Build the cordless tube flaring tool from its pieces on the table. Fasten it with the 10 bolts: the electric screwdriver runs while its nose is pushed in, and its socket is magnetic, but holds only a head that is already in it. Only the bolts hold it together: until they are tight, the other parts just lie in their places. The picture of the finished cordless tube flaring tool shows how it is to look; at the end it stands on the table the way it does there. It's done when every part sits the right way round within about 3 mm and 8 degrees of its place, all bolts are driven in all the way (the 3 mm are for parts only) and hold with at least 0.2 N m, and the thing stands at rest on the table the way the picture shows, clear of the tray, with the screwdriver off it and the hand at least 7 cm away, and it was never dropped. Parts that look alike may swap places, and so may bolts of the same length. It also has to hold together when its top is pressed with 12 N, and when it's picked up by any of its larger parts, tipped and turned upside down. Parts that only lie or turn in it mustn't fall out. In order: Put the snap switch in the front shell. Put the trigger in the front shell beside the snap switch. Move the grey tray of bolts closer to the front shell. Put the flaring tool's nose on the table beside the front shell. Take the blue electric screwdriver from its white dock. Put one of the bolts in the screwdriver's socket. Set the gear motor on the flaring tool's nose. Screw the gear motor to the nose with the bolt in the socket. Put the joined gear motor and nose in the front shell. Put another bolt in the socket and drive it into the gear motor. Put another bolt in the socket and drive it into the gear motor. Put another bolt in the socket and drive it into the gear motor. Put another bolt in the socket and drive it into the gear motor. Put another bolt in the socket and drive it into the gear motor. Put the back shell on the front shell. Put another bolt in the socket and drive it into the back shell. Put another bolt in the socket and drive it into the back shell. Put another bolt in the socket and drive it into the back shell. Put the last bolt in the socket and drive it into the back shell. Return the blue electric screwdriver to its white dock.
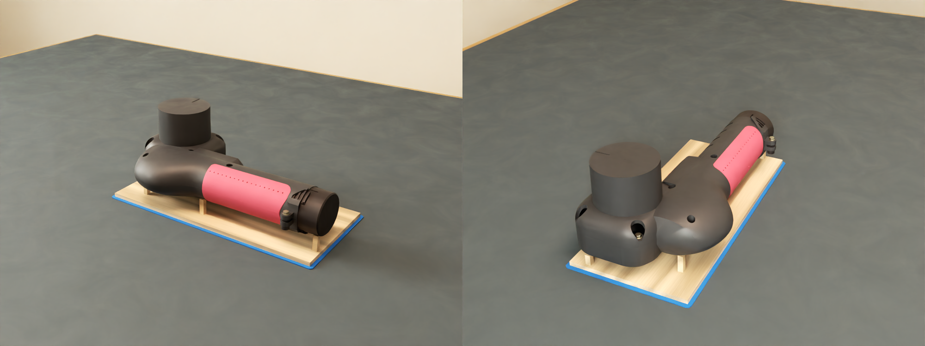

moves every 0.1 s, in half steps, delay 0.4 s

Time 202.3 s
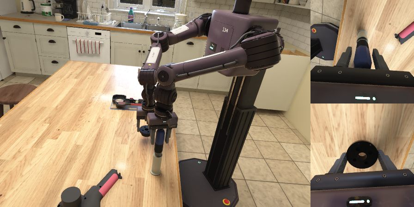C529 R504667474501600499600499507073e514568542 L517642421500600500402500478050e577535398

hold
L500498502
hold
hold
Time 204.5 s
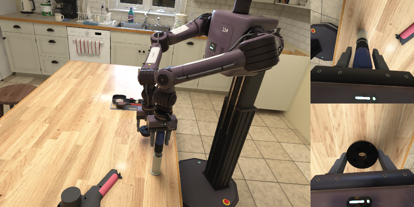C529 R504667474501600499600499507073e514568542 L517644421499600500403499478050e577536398

L502498502500500500462
hold
hold
hold
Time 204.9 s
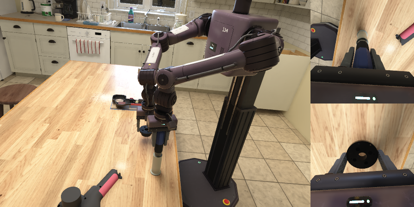C529 R504667474501600499600499507073e514568542 L517644421499600500403499477032e577536398

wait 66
R501494506 L503492504
R500492520 L503476504
R495486541 L503454504
R490480567 L501424504
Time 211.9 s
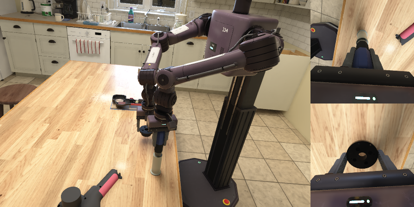C529 R504667474501600499600499507073e514568542 L517644421499600500403499477032e577536398

R486476584e475482574 L503406504
R484474594500500500500 L501402504
R483474599500498500500 L501412504e511462504
R483474599 L500434502
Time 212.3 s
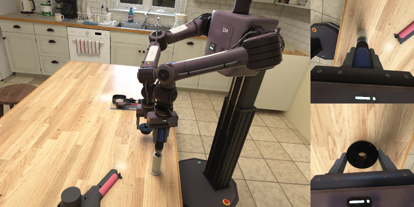C529 R502665480500600499600500507073e512567546 L517638421500600500403500477032e578534397

R483474599 L502460502
R483474597 L500480502
R483474597e508474580
R483476597
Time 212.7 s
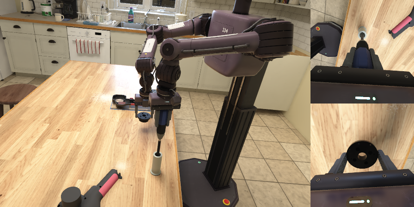C529 R499661501500600499600500508073e507563566 L517618421500600500403500477032e583526397

R483482599500498500500
R483490599
R483496600e530484566
R483500599
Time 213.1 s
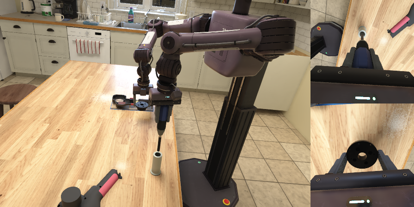C529 R494656522500600499600500508073e508559587 L517615421500600500403500477032e584524397

R483504597
R485512598502498502500
R483514597
R483516597
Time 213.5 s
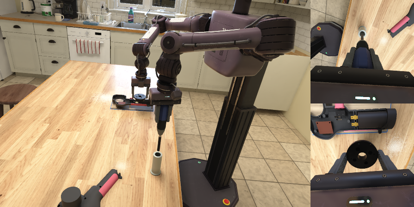C529 R490654544500600499600500509073e514555605 L517615421500600500403500477032e584524397

R485516596
R485514596e525492526
R485514596
R484514594
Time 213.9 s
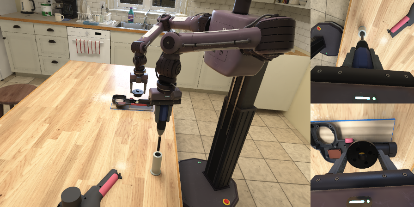C529 R485658565500600500600500510073e523553617 L517615422500600500403500477032e584524397

R488518590
R487524575500498500500 L504496499
R491534554
R497542527
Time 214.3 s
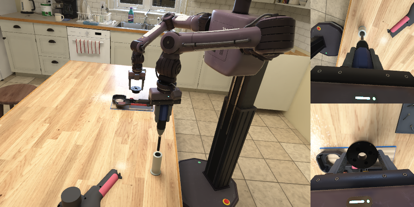C529 R481663587500600499600500510073e530552625 L517615422500600500403500477032e583524397

R501540504
R504526497
R504514499
R504510501
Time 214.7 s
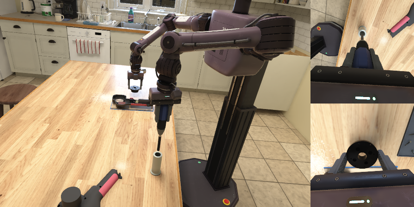C529 R478670602500600499599500511073e533553627 L517615422500600500403500477032e583524397

R504508499
hold
hold
hold
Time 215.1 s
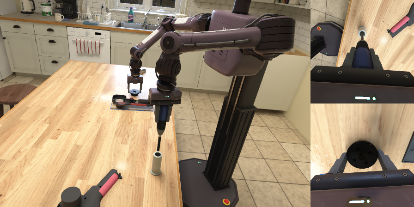C529 R478677602500600499599500511073e530557624 L517615422500600500403500477032e583524397

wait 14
R502498498
hold
hold
hold
hold
hold
hold
hold
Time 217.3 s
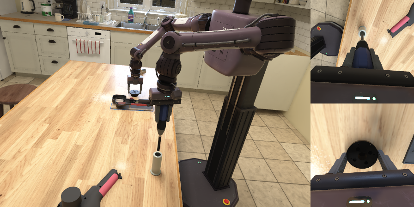C529 R479678602500600500599500511073e530557623 L517615422500600500403500477032e583524397

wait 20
R502500500500500500521
hold
hold
hold
R502500500
hold
hold
R504486499 L504488499
R502472500 L502478500
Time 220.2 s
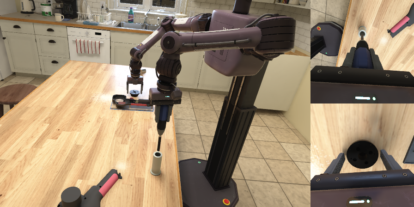C529 R478678602500600499599500511094e530558623 L517615422500600500403500477032e583524397

R502456502 L502474500
R502442500 L502474500
R502446500e508476511 L504482499
R502462500
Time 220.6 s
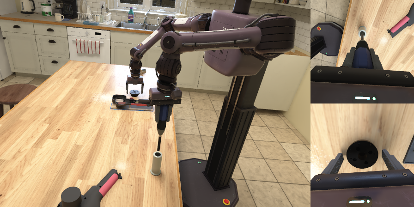C529 R478677602500600499599500511094e530557624 L517614422500600500403500477032e584524397

R502480500
hold
hold
hold
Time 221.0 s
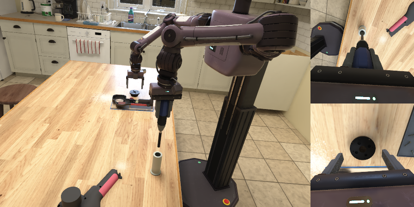C529 R478667602500600499599500511094e533552627 L517610422500600500403500477032e584522397

hold
hold
hold
hold
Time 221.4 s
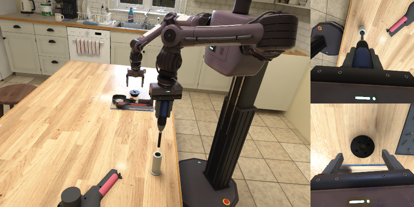C529 R478665602500600500599500511094e534551628 L517610422500600500403500477032e584522397

B500497492
B498492477
B497485461
B496480448
B495476439
L501494508 B494475435
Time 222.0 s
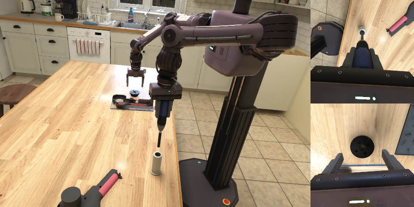C529 R479664603500600500600500510094e534551629 L516610422500600500402500478032e583522398

B495477438
R503494495 B495480445
B496484457
B498489472
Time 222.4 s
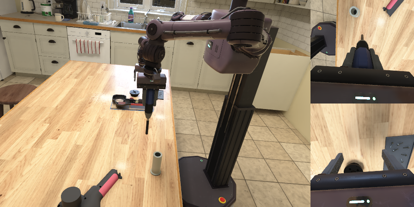C529 R492665631500600500600500495094e551551648 L501610447500600500400500493032e564522412

B499495487
B500496489
B502492477
B503485460
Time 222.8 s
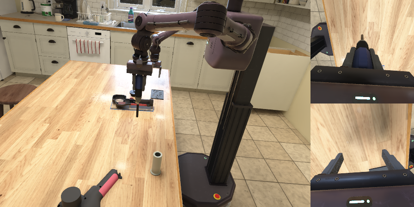C529 R512665660500600499597500478094e573551666 L490610477500600500401500510032e546522432

B503479446
B503476438
B503475436
B503476439
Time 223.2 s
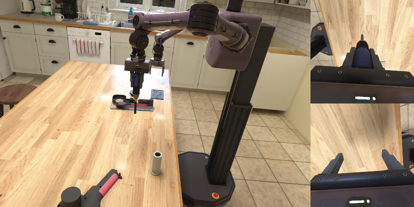C529 R518664667500600500596500473094e580551671 L487610485500600501401500515032e540522438

B502479446
B502485458
B501491474
B501496490
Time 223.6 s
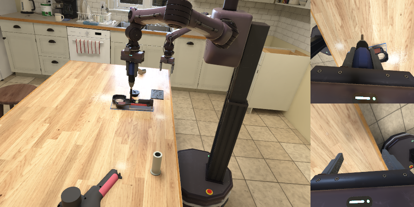C529 R543665694500600499590500455094e603551685 L478610521500600500406500533032e522522464

hold
hold
hold
hold
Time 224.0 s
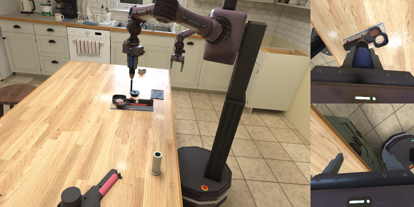C529 R563665709500600499583500444094e622551693 L477610546500600500411500545032e513522483

hold
hold
hold
hold
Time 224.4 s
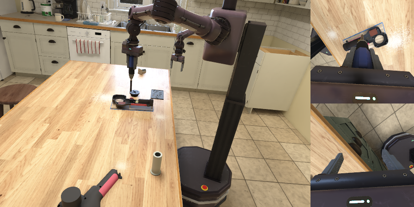C529 R563664708500600500583500444094e622551693 L476610546500600500411500545032e512522484

hold
hold
hold
hold
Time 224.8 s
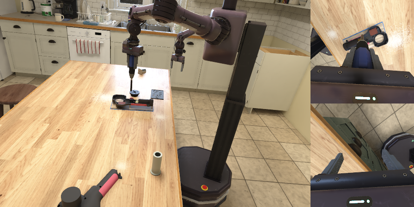C529 R563665709500600499583500444094e622551693 L476610547500600500411500545032e512522484

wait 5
R499498492500496500496
R494496477500486500500
R486494456500474500488
R476494435500460500500
R467494418500450500479
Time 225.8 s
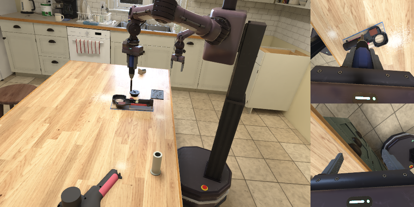C529 R563664709500600499583500444094e622551693 L476610546500600500411500545032e512522484

R463492409500446502500
R463492407500444502491
R465492407500442500500e447500497
R463492407500442500491
